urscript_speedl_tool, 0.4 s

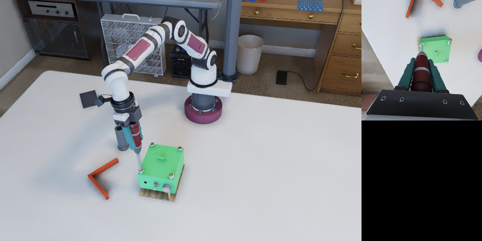R -167 771 743, 12 99 -5, 41 0 91, 34. Camera 1787, -2 68 73, 100 3 0

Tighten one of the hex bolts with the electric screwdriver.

speedl(in_tool([-0.004, 0.002, -0.001, 0.00, 0.00, 0.00]), a=5)
rq_move(179)
